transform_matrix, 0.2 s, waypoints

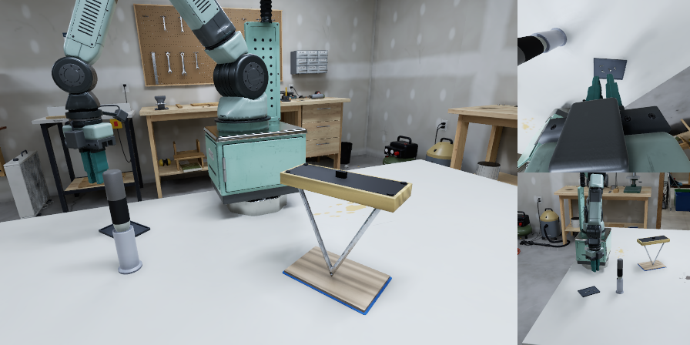R 87 -408 171, 0 1 -100, -61 -80 -1, 13. Camera 816 -258 370, -91 30 -30, 33 94 -4
matrix: 0.796 -0.606 0.000 0.087 -0.606 -0.796 0.007 -0.408 -0.004 -0.006 -1.000 0.171; gripper: 0.013

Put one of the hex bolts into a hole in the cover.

matrix: 0.535 -0.845 -0.003 0.069 -0.845 -0.535 0.007 -0.419 -0.008 -0.001 -1.000 0.093
